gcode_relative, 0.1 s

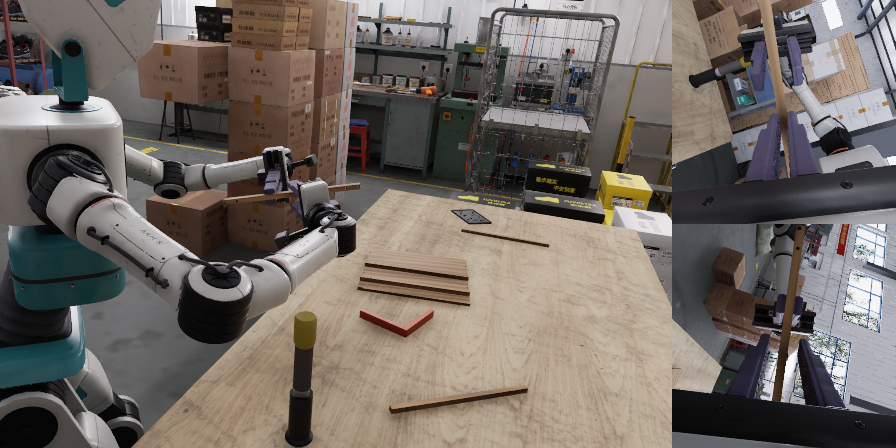R 483 -84 320, 10 99 -4, -19 6 98, 36. L 443 -39 310, -44 -90 -3, -18 5 98, 10. Base. Camera 41 -1127 678, 43 83 -35, 90 -44 7

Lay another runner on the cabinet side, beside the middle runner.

T1 G91 G1 X-0.6 Y-2.9 Z0.0
T2 G91 G1 X0.0 Y0.0 Z0.0 A0.0 B0.0 C0.0 S0.2
